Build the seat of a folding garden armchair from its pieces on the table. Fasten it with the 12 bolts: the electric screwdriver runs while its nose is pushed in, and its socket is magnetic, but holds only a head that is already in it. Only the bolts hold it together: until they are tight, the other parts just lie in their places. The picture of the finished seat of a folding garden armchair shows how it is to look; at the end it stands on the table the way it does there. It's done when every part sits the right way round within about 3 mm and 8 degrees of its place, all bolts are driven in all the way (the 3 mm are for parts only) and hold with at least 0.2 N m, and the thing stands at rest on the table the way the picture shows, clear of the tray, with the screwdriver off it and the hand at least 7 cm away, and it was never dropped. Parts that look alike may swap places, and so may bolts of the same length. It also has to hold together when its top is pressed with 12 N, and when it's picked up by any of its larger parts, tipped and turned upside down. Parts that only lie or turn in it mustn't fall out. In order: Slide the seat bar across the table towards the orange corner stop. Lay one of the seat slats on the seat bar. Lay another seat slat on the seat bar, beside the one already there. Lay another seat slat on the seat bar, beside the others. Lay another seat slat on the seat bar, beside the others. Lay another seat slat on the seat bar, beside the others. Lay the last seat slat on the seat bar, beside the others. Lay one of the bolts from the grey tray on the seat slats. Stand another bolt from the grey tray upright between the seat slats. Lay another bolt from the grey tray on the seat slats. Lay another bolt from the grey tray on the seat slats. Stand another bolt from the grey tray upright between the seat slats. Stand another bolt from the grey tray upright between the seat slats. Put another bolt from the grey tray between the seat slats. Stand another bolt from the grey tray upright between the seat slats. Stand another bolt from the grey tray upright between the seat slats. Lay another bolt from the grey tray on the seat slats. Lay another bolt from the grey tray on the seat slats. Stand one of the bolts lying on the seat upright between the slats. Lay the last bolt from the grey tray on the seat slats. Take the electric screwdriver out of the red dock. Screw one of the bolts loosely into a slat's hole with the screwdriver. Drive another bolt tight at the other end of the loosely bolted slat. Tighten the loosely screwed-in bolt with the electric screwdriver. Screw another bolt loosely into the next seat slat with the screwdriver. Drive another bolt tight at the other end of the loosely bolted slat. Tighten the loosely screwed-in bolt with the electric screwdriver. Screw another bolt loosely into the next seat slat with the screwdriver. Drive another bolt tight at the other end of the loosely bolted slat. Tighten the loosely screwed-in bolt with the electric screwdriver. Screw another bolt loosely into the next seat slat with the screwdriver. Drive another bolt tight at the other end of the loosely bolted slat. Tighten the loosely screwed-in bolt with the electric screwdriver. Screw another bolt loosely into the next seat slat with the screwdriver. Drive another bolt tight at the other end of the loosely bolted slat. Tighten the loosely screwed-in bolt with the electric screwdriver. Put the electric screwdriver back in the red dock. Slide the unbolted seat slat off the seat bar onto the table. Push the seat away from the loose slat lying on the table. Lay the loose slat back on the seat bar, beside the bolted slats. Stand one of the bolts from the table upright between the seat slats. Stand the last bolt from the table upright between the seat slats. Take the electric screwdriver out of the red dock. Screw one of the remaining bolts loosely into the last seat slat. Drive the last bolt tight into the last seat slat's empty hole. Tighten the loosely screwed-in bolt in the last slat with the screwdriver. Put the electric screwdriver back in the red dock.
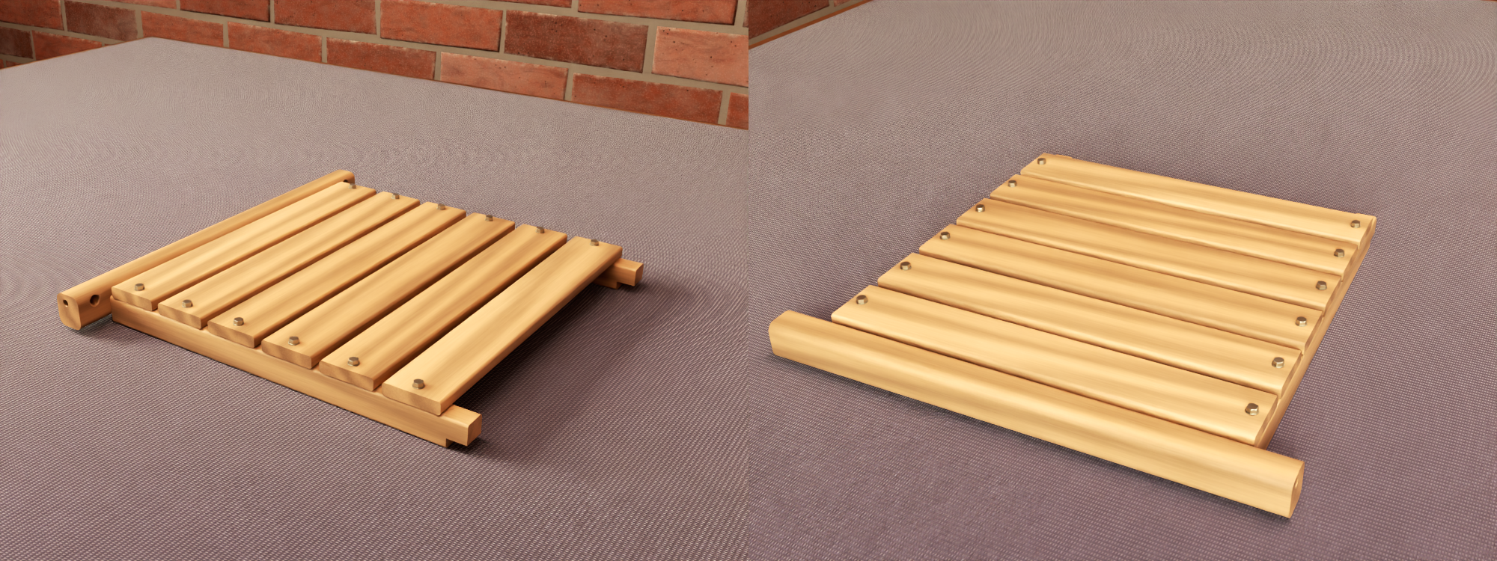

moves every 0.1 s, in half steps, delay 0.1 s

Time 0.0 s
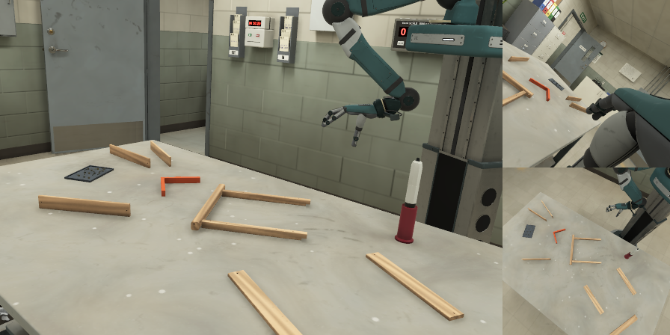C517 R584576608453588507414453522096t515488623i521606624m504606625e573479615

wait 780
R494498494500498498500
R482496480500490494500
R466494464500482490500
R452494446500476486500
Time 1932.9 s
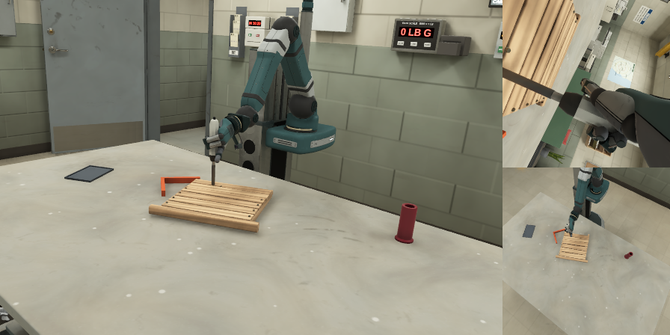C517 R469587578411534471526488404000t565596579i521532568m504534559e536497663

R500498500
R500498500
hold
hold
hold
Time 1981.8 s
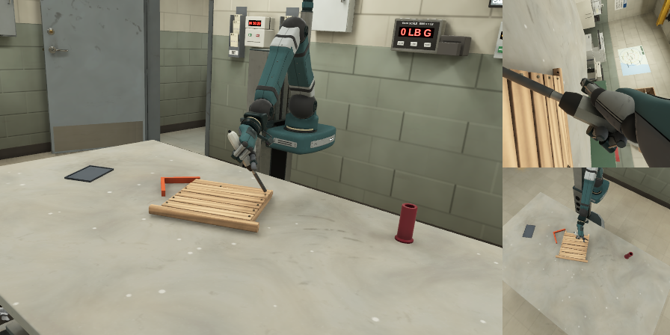C517 R496595562442576473517478404000t565596579i521532568m504534559e544496660

R496460510492488532500
R482462520494492534500
R458468534498496536500
R438472544500502538500
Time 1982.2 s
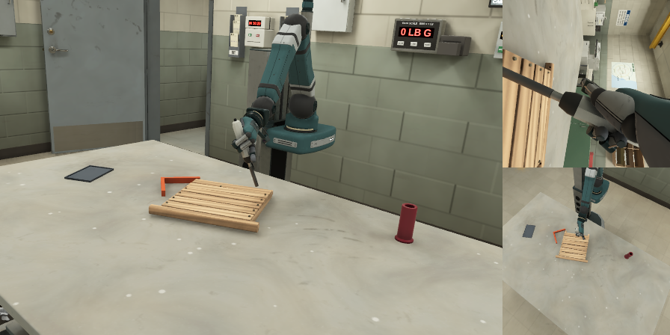C517 R493586565428559464529479407000t565596579i522532568m504534559e545494664

R430476548500504538500
R436480544500506534500
R448490536502506528500
R462502528502504520500
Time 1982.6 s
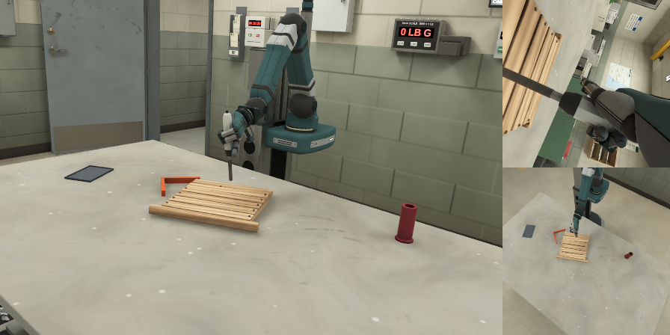C517 R478581574414537466531488406000t565596579i522532568m504534559e542493667

R480508516
R492508506
R498506500
R500504498
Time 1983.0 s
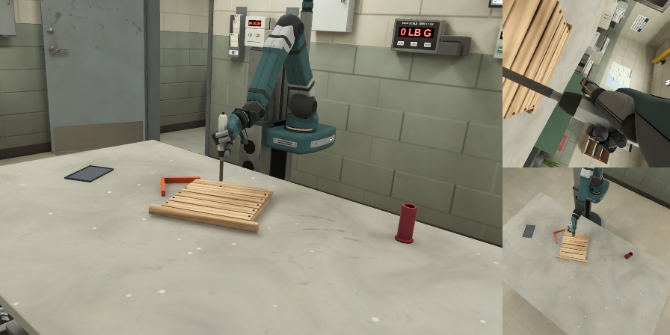C517 R476582576412533468531489405000t565596579i522532568m504534559e540494666

R500504500
hold
R502502500
hold
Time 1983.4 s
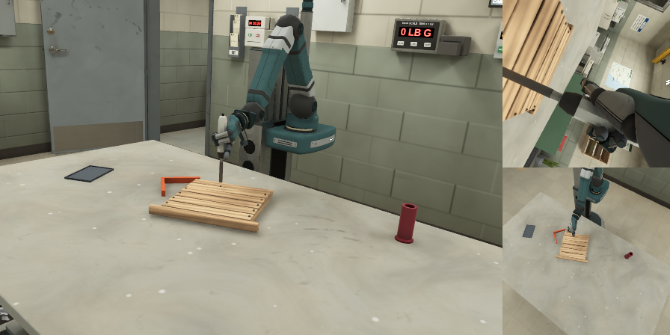C517 R475583576412533468531489405000t565596579i522532568m504534559e540494666

hold
R500498500
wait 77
R502500502
R502504502
hold
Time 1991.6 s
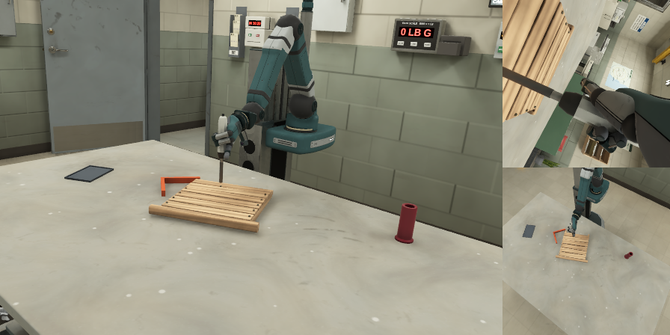C517 R476583576412534467531489405000t565596579i522532568m504534559e540494665

R500504500
R500504500
R500504500
R502504500
